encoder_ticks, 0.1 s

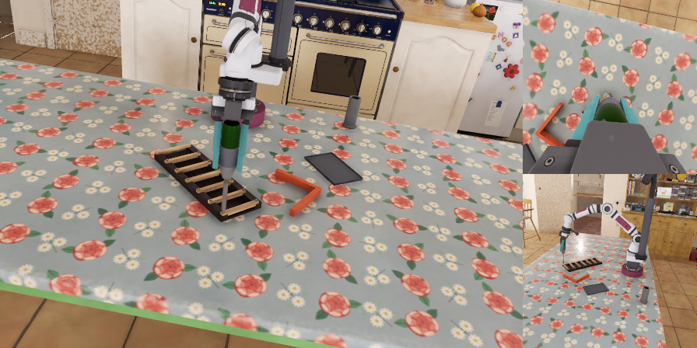R joints -7 46 69 -16 60 -17, 554 66 150, 23 3 -97, 12 -99 0, 37. Camera 1395 191 644, -86 -6 -51, -13 98 12
1973,2568,2838,1868,2734,1858,37

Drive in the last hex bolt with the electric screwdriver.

1972,2570,2841,1870,2727,1862,0
